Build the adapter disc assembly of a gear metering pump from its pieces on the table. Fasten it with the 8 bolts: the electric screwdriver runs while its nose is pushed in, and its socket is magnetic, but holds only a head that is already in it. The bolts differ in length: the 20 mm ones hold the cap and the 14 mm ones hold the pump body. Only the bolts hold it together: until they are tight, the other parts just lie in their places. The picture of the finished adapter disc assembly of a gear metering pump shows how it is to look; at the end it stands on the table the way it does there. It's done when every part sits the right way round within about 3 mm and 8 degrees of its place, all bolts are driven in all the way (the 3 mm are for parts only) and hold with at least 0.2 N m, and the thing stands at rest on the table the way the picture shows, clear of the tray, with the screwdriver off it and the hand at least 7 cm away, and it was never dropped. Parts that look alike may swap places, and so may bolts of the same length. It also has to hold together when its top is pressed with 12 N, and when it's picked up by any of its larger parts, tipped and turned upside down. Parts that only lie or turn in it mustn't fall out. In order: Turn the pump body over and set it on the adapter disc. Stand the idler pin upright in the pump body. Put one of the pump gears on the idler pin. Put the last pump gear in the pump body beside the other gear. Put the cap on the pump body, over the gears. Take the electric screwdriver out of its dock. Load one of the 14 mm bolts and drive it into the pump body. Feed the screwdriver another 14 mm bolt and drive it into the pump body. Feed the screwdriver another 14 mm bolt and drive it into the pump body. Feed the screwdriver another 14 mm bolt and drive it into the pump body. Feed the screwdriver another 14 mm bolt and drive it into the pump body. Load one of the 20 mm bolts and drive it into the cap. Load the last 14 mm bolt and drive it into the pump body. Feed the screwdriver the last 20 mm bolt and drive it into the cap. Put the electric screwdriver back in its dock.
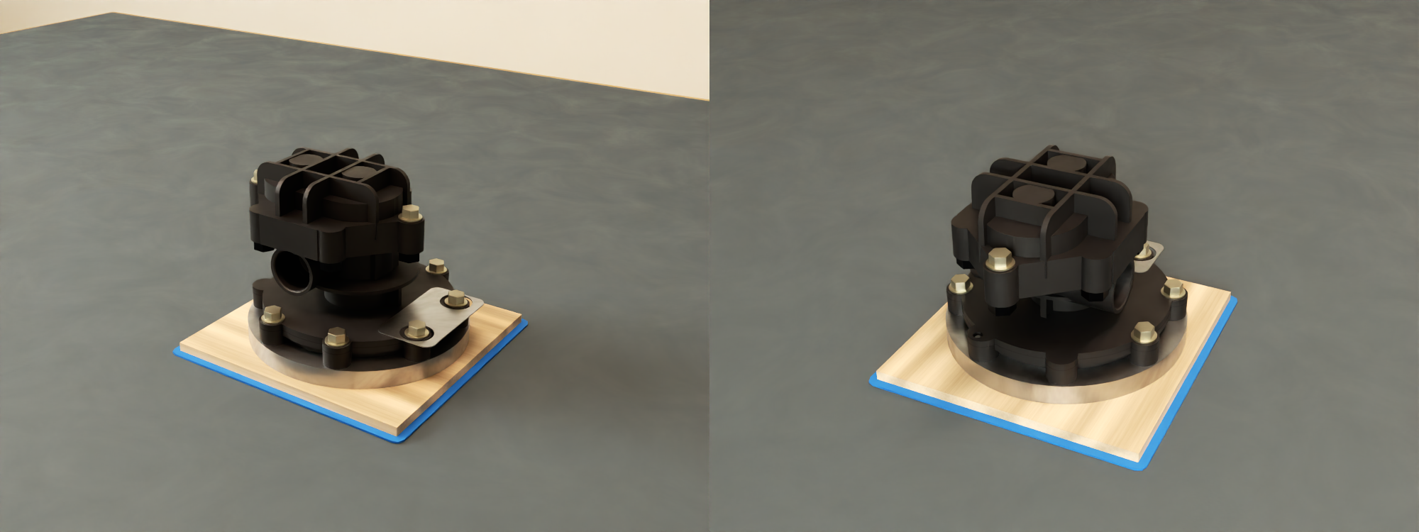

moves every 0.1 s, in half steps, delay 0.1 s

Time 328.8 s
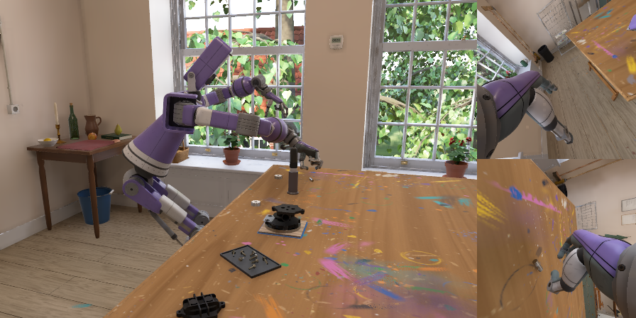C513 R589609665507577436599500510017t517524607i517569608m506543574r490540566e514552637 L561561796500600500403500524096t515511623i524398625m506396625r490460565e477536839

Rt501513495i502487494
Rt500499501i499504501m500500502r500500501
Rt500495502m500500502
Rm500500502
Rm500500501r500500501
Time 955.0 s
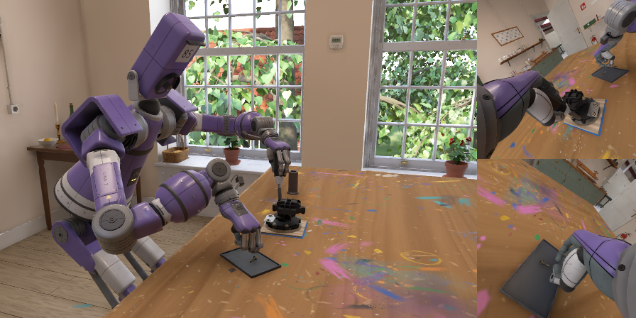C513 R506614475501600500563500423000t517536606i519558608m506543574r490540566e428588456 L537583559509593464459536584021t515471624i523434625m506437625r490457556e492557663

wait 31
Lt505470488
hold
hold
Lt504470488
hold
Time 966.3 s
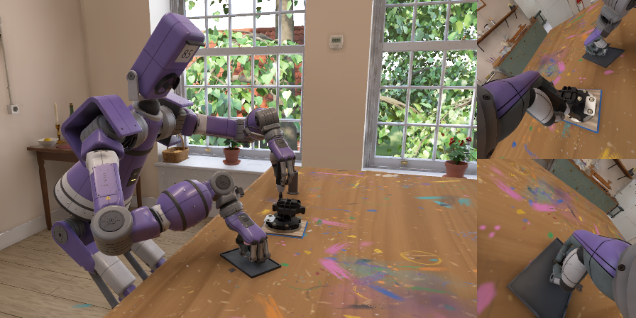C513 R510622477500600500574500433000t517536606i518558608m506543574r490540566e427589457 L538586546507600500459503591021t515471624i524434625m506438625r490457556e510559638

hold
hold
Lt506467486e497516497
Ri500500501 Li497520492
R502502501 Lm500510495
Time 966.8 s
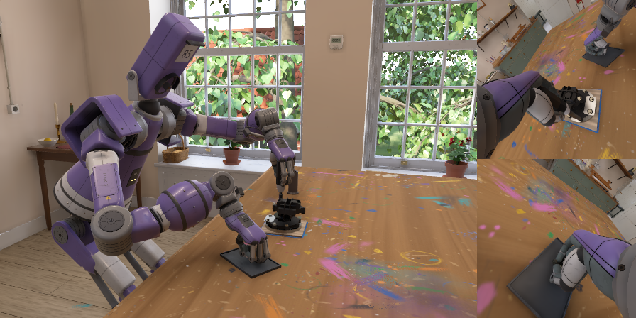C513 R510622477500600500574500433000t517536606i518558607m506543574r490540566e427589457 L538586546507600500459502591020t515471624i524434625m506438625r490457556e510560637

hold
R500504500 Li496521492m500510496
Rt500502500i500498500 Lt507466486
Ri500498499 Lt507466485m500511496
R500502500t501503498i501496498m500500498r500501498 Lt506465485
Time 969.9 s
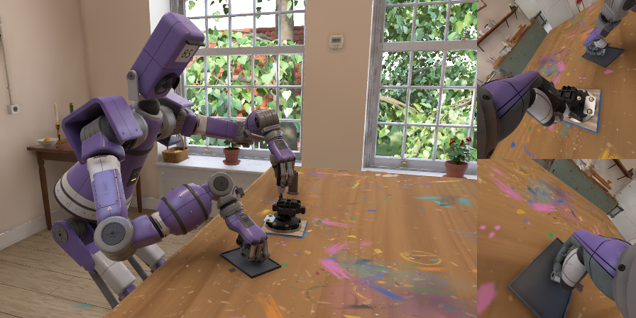C513 R510623477500600500574500433000t517540605i519554607m507545563r490543555e426599465 L538587546507600500459503591021t512471624i525435625m507437625r490457556e509561637

Lt509468487
hold
Lm500510496
hold
hold
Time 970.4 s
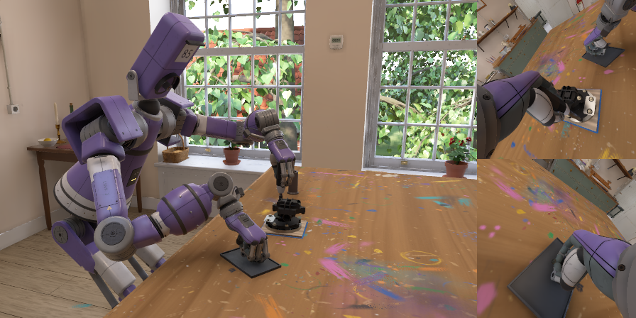C513 R510622477500600500574500433000t517540605i519554607m507545563r490543555e426599465 L538587546507600500459503591021t514472624i523434625m506438625r490457556e509561637

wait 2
L500504500
L498496499
L498492499
L501492498
L503488499
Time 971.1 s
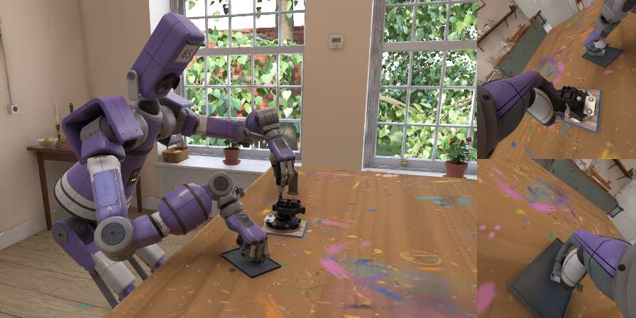C513 R510623477500600500574500433000t517540605i519554607m507545563r490543555e426599465 L538586546507600501459502591021t515472624i523434625m506438625r490457556e510561637

L500484500m500509497
L500484500t505468487i498519493
Lm500508497
Lt504469488
hold
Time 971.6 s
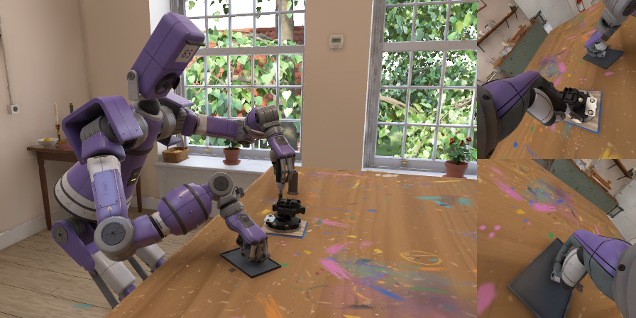C513 R510623477500600500574500433000t517540605i519554607m507545563r490543555e426599465 L538584546507600500459503591021t516472624i524434625m506438625r490457556e510560637

Lt504470488
Lt504471489m500507497
Li497518493
Lt503471489
L500498500
R499488502 L500484500i496519493
R501466504503498499500 L500464500t504470488m500508497
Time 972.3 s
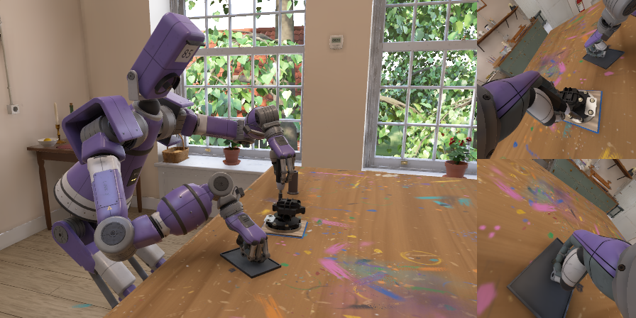C513 R510623477500600500574500433000t517540605i519554607m507545563r490543555e426599465 L538584546507600500459502591021t516472624i525434625m506437625r490457556e510560637

R506440508506498496500 L502442501497496503500t505469488
R508422513511500491500i501494496 L506426502494492506500t505469487i497520493m499509496
R510412516514500490500 L506412502491490508500t504468487
R511406518514498490500 L506406500491488508500
R512404521516498490500e546472496 L507410498489488507500t504467486m500509496
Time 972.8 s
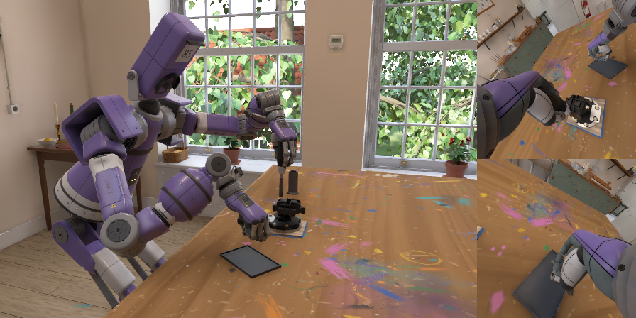C513 R512606479506600507574500433000t518540605i519554607m507545563r490543555e431596465 L539568546503600496455505589021t516471624i522433625m505438625r490457556e512554635

R512406521516498489500e544458483 L509420499488486511500i498521492
R515422526520498485500e527456475 L512446502485482514500m501510496e503478499
R515442532525498481500e508466475 L515474501484478516500
R517470537528498480500e489486484 L516492501484476518500t503467486
R519494538528498478500 L516498501483476520500
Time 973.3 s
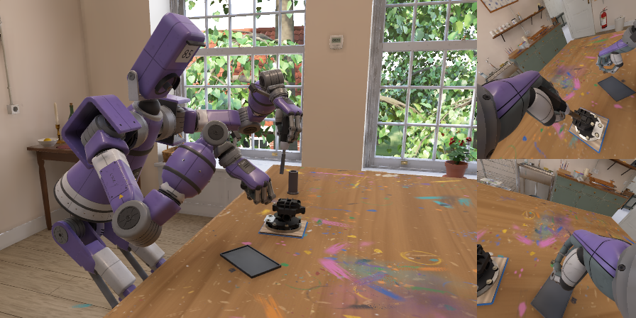C513 R516584487519595525576502435000t518540605i519554607m507545563r490543555e440586460 L541551545493598484441509580021t516471624i522433625m506438625r490457556e514547633

R519502540530496478500 L516500501483476520500
R519504540531496476500 L516502501482476522500
R519504540529498476500e476538522 L516500501482478522500
R517504539528498478500 L515500501484478522500m500510496
R517502539528498478500 L515500501486478523500t504468487
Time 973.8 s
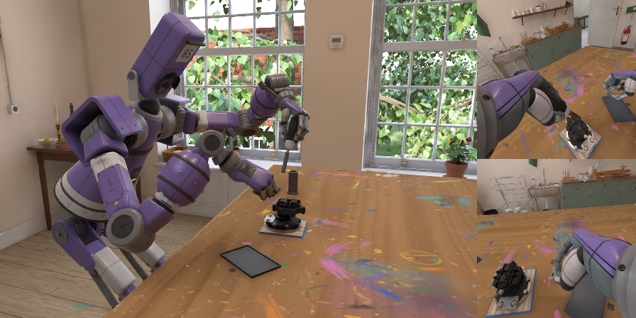C513 R522582499536579549578503438000t518540605i519554607m507545563r490543555e435594464 L545551545480592466423507564021t515471624i522434625m506437625r490457556e513550635

R517502537529498476500 L516500501487478525500i498520493
R519504538529500476500 L516502501487480525500
R521506538528500478500 L513504500488482523500
R520508540528498478500 L506510496493488515500
R519508540529498476500 L497518491496494507500t504469487
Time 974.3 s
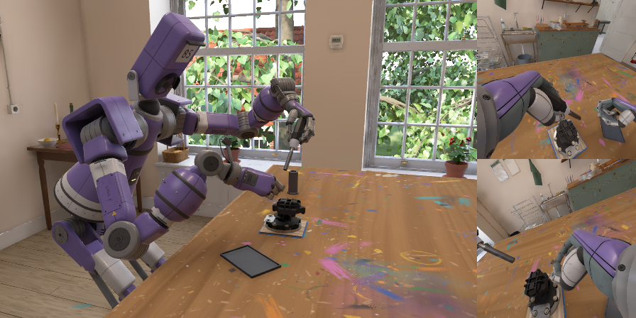C513 R528582510549554568580503440000t518540605i519554607m507545563r490543555e429605474 L549551544468580450412494547021t515471624i523434625m506437625r490457556e512553635

R519506540527500475500 L494516492m500509496
R518506542527500475500t500503499 L499506497500500500500
R520506542528500478500
R519504540528500478500 Lt504468487m499510496
R514496528520500483500 Li498520493
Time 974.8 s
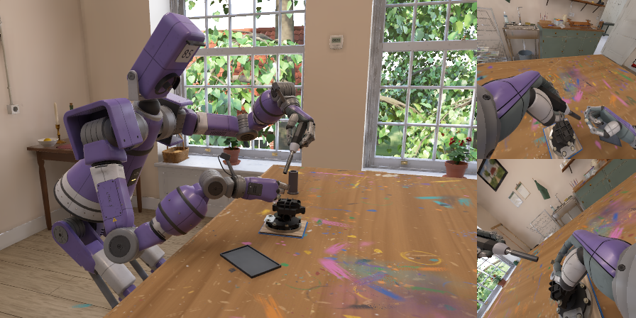C513 R534583521557523579581501441000t518540606i519554607m507545563r490543555e424613489 L548554543466578448411492545021t515471624i523434625m506437625r490457556e512555635

R509488518511500491500
R506488508
Lt506468487
hold
hold
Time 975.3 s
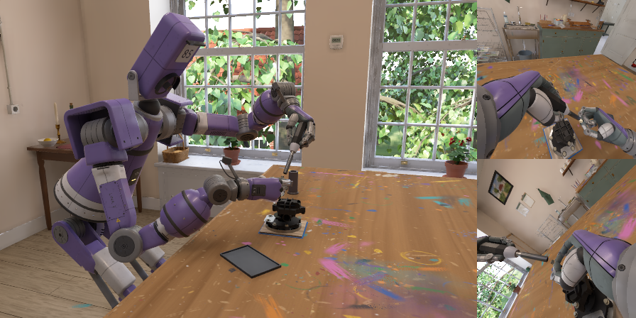C513 R536580526558510581581500441000t518540606i519554607m507545563r490543555e424615494 L548554543467578448411492545021t513471624i523434625m505437625r490457556e512555635

Lt506469487
hold
hold
Lt506468487
hold
hold
